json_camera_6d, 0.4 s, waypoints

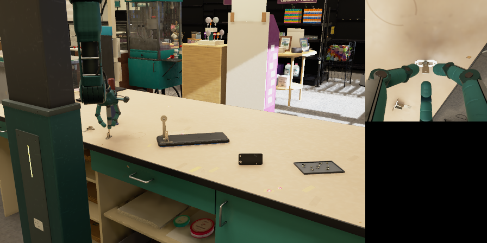R -330 13 1648, 1 96 28, -70 21 -68, 27, tips 0 -22 152, 19 11 153, -19 11 152. Base. Camera 543, -1 -96 -28
{"arm": {"position": [-0.330, 0.013, 1.648], "rotation": [0.714, 0.195, -0.672, -0.700, 0.207, -0.684], "gripper": 0.027, "thumb": [0.000, -0.022, 0.152], "index": [0.019, 0.011, 0.153], "middle": [-0.019, 0.011, 0.152]}, "base": [0.000, 0.000, 0.000]}

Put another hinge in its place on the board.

{"arm": {"position": [-0.330, 0.032, 1.654], "rotation": [0.710, 0.195, -0.677, -0.704, 0.205, -0.680], "gripper": 0.027, "thumb": [0.000, -0.021, 0.153], "index": [0.019, 0.011, 0.153], "middle": [-0.019, 0.011, 0.152]}, "base": [0.000, 0.000, 0.000]}
